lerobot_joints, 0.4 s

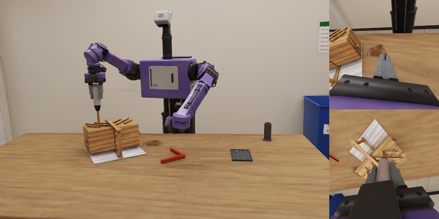R joints 125 24 54 70 -22 -102 51, 595 -173 1069, 1 0 -100, 26 -97 1, 35. L joints 96 24 38 51 48 -134 70, 482 186 901, -73 -56 -40, -44 82 -35, 2. Torso joints 730. Base. Camera 1859 765 1324, -89 -39 -21, -40 92 -4
{"right_j1.pos": 125.2, "right_j2.pos": 23.7, "right_j3.pos": 54.3, "right_j4.pos": 69.9, "right_j5.pos": -21.9, "right_j6.pos": -102.0, "right_j7.pos": 51.0, "right_grip.pos": 38, "left_j1.pos": 95.5, "left_j2.pos": 23.6, "left_j3.pos": 37.9, "left_j4.pos": 51.3, "left_j5.pos": 47.7, "left_j6.pos": -134.4, "left_j7.pos": 70.0, "left_grip.pos": 2, "t1.pos": 730.0, "forward.pos": 0.0, "left.pos": 0.0, "turn_left.pos": 0.0}

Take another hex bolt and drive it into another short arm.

{"right_j1.pos": 124.7, "right_j2.pos": 23.7, "right_j3.pos": 54.4, "right_j4.pos": 69.6, "right_j5.pos": -21.9, "right_j6.pos": -102.0, "right_j7.pos": 50.8, "right_grip.pos": 1, "left_j1.pos": 94.5, "left_j2.pos": 20.3, "left_j3.pos": 39.3, "left_j4.pos": 54.0, "left_j5.pos": 59.1, "left_j6.pos": -118.9, "left_j7.pos": 87.1, "left_grip.pos": 0, "t1.pos": 729.5, "forward.pos": 0.0, "left.pos": 0.0, "turn_left.pos": 0.0}
